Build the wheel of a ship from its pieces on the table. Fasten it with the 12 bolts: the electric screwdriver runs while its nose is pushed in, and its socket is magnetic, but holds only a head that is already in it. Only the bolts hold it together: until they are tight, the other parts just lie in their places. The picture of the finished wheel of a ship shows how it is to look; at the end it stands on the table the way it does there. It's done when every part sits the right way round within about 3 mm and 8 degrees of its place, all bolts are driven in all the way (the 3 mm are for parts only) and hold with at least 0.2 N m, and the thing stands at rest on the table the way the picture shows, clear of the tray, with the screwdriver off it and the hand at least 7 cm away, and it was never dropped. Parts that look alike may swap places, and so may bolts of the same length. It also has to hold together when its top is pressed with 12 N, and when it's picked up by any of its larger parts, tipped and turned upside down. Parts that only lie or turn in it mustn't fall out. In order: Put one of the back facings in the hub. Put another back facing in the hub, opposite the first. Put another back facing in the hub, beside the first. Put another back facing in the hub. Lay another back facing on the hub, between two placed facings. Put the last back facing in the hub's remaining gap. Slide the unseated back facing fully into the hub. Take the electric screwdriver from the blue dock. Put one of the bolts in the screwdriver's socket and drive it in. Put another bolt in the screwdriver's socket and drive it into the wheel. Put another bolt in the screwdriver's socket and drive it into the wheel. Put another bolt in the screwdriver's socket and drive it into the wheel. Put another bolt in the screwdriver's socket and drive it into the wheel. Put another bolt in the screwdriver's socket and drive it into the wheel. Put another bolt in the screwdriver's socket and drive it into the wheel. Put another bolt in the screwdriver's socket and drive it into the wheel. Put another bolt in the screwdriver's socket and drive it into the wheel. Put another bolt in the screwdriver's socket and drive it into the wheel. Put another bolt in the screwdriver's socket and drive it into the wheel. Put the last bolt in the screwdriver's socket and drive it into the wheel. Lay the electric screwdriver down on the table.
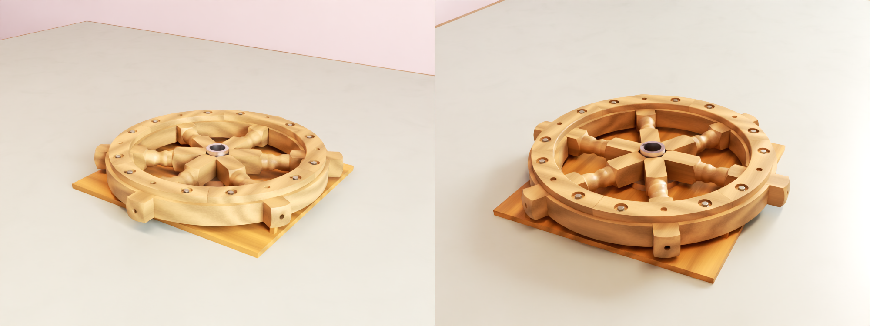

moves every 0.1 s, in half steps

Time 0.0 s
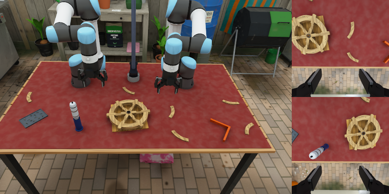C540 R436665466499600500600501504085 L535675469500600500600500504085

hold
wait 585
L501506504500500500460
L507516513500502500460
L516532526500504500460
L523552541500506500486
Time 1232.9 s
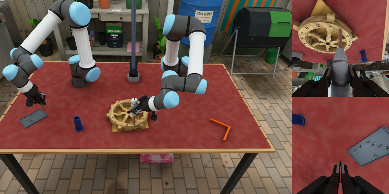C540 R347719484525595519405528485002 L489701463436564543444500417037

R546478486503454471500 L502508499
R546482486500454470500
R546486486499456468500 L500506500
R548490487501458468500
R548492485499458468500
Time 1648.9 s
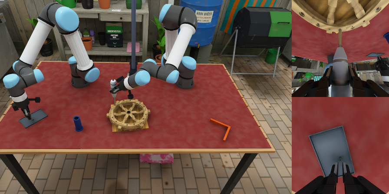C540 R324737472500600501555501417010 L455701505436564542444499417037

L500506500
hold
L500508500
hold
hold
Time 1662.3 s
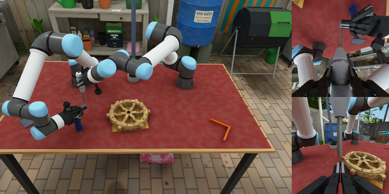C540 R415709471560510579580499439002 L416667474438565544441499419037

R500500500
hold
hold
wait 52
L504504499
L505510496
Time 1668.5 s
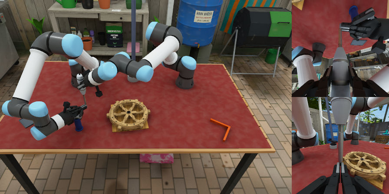C540 R415709471560510579579500439002 L417670474438564544441499419037

hold
L500502500
L500502500
L500502500500494500500
L500502500500486500500
L500502500500480500500
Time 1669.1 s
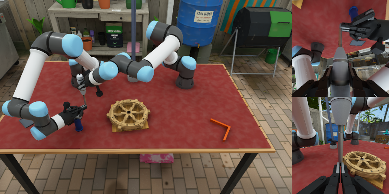C540 R415709471560510579579499439002 L417671474436564541445499416037

L500502500500476500500
L500498500500474500500
L500500500500474500500
L500500500500482500500
hold
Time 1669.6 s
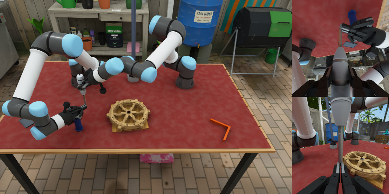C540 R415709471560510579579500439002 L416671474428564527464499407037

L500502500
hold
hold
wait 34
R500500500500500500514
R500500500500500500504
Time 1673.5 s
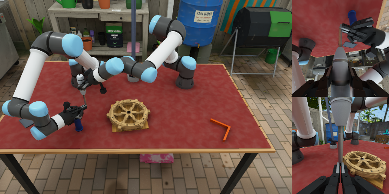C540 R415709471560510579579500439013 L417671474428565527465499406037

R497500499 L500496500
R490500489 L503484503
R477500478502500499497 L512480509
R456498477 L535492521500502500500
R438494486500500500534 L556514531500506500500
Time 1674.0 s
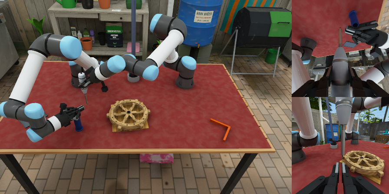C540 R410709468560510579579500439006 L420670476428565527464499407037

R435490502 L570528541500510500500
R441488514 L576536547499514498500
R455490518 L578538551499514498500
R471496515 L575542550502514499500
R486498507 L569550544502516499500
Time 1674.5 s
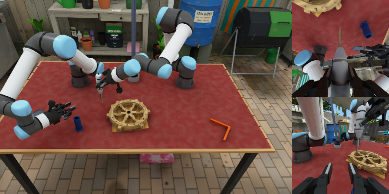C540 R396707470561510579579500439040 L440680489431564533455498411037

R494500502 L561556534501516497500
L545558526501516497500
R500500500 L529552517500512500500
L515542507500508500500
L507530502499506498500
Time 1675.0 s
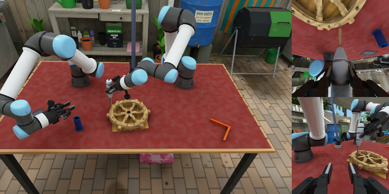C540 R395707470561510579579500439040 L450694495435564541445498416037

L502514499
hold
hold
hold
hold
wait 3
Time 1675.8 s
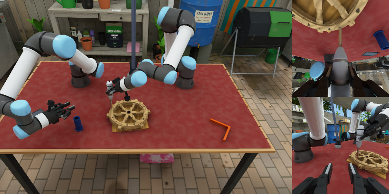C540 R395707470560510579579500439040 L451696495437565542444498417037

hold
hold
hold
hold
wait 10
L500500500
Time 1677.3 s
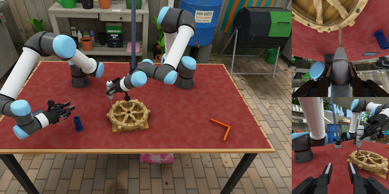C540 R395707470560510579579500439040 L451696495437565542444498417037

L501504502
L501506502
L503504501
L502504499
hold
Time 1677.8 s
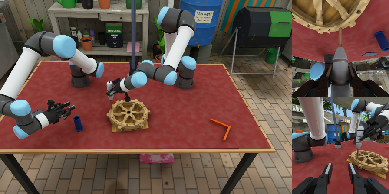C540 R395707470560510579579500439040 L451698495437565542444498417037

L500502500
hold
L500502500
hold
L500502500
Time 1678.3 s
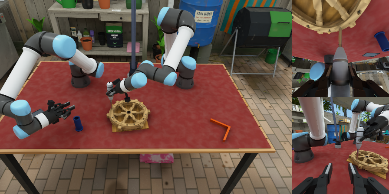C540 R395707470560510579579500439040 L451699495436565542444498417037

L500502500
L500504500
hold
L502498499
hold
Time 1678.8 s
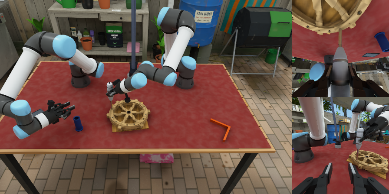C540 R395707470560510579579500439040 L451699495436565542444498417037

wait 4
L500500500
L500504500
L500506500
L500506500
L500510500
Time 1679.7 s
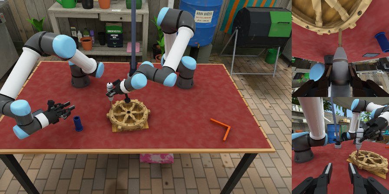C540 R395707470560510579579500439040 L451700495436565542444499417037

L500510500
hold
hold
hold
hold
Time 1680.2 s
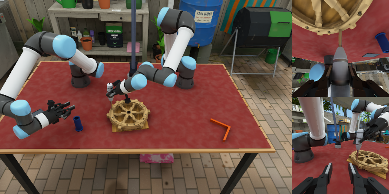C540 R395707470560510579579500439040 L451701495436565542444499417037

hold
L500506500
hold
L500508500
hold
